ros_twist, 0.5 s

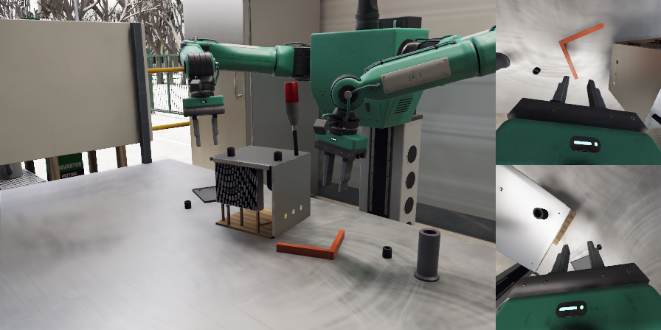R 629 -115 213, 8 19 -98, 82 -56 -4, 36. L 553 265 152, 3 -11 -99, -7 -99 11, 36. Camera 1343 864 438, -64 -73 -24, -75 67 -3

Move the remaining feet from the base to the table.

right_twist: {linear: {x: -0.008, y: 0.150, z: 0.072}, angular: {x: -0.29, y: 0.15, z: -0.42}}
right_gripper: {position: 0.036}
left_twist: {linear: {x: 0.055, y: -0.151, z: 0.113}, angular: {x: 0.04, y: 0.59, z: 0.40}}
left_gripper: {position: 0.036}
